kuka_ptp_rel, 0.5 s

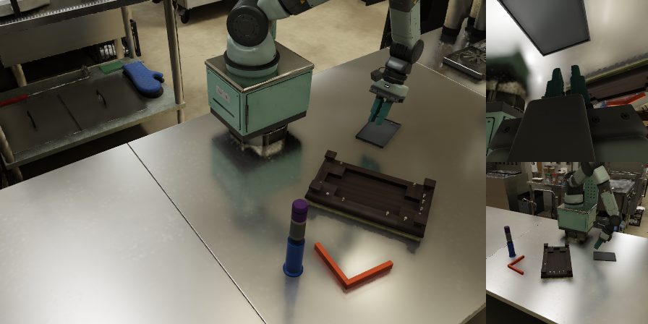R joints -40 54 23 110 -49 50 0, 256 260 81, 9 -41 -91, 98 18 2, 15. Camera 972 -708 882, -63 42 -65, 56 83 0

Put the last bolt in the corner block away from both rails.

PTP_REL {A1 -12.39, A2 2.61, A3 -2.45, A4 -0.32, A5 -13.74, A6 5.46, A7 -7.19}
GRIP(16.0)
